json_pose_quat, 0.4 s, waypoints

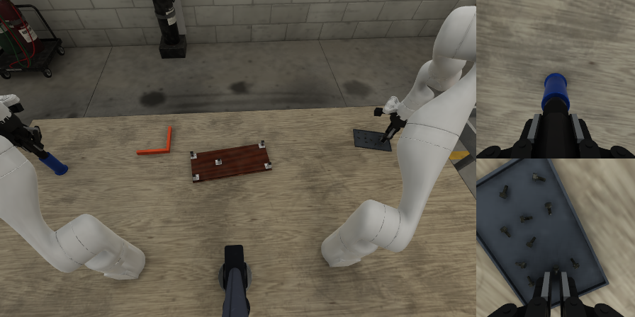R 491 -654 33, 0 0 -100, 76 -65 0, 8. L 424 672 163, 0 0 -100, 15 -99 0, 28. Camera -90 -4 813, 55 -3 -84, -5 -100 0
{"right": {"position": [0.491, -0.654, 0.033], "rotation": [0.001, -0.910, -0.416, -0.003], "gripper": 0.008}, "left": {"position": [0.424, 0.672, 0.163], "rotation": [0.000, 0.997, 0.076, 0.001], "gripper": 0.028}}

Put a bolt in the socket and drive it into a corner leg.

{"right": {"position": [0.491, -0.655, 0.030], "gripper": 0.009}, "left": {"position": [0.424, 0.672, 0.161], "rotation": [0.000, 0.997, 0.075, 0.000], "gripper": 0.000}}
